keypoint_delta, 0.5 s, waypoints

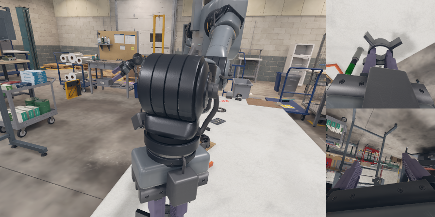R -343 227 1279, -82 58 2, 23 35 -91, 94. L 15 253 200, 0 100 1, -93 0 -38, 23. Base. Camera 549, 1 34 94, 100 -4 0

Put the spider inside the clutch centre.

R500500499501501502501501502 L499499500492501497513500505 B482407546
